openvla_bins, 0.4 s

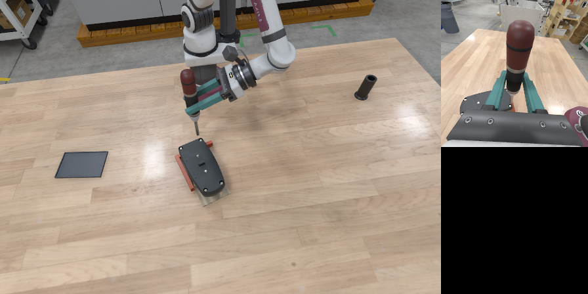R -78 -109 634, -88 39 28, -19 -81 55, 34. Camera 697, -3 -56 -83

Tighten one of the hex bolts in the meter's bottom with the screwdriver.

130 131 133 128 128 128 0
